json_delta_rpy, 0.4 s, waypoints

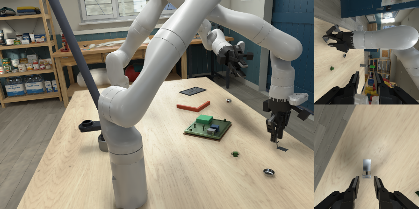R 603 -177 811, 0 0 -100, -86 -51 0, 34. L 520 -47 1034, 0 -97 -26, 0 -26 97, 34. Camera 71 -945 1265, 12 93 -34, 99 -16 -7

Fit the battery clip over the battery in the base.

{"right": {"position": {"x": 0.1, "y": -1.0, "z": -10.5}, "rotation": {"roll": 0.0, "pitch": -0.1, "yaw": -0.5}}, "left": {"position": {"x": 0.0, "y": 0.1, "z": 0.1}}}
